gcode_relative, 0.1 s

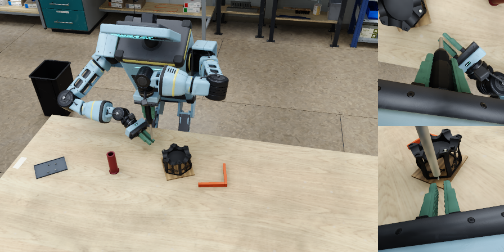R 416 50 841, 40 84 -37, 90 -43 2, 12. L 420 61 1009, -1 0 -100, 0 -100 0, 28. Base. Camera 1744 590 2098, -75 -19 -64, -23 97 -3

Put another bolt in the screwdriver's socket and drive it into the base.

T2 G91 G1 X0.0 Y-0.2 Z3.3 A0.0 B0.0 C0.0 S0.0
